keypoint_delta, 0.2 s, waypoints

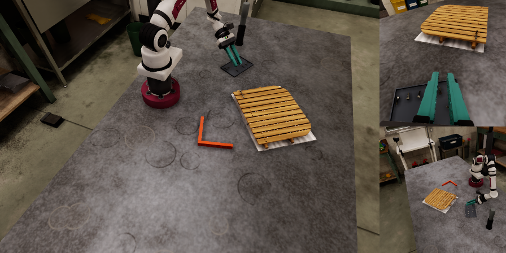R 231 689 915, 47 56 -69, -87 13 -48, 15. Camera 745, 0 79 61, 100 0 0

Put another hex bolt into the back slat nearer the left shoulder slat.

R493524512507499506512490498
